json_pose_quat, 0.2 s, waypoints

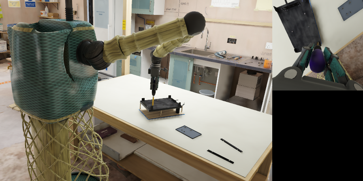R 545 -275 251, 1 1 -100, -89 -46 -2, 32. Base. Camera -808 -1197 800, 73 59 -34, 64 -77 4
{"arm": {"position": [0.545, -0.275, 0.251], "rotation": [0.010, -0.855, 0.519, -0.003], "gripper": 0.032}, "base": [0.000, 0.000, 0.000]}

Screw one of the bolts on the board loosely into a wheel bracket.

{"arm": {"position": [0.545, -0.275, 0.252], "rotation": [0.008, -0.856, 0.517, -0.004], "gripper": 0.000}, "base": [0.000, 0.000, -0.001]}
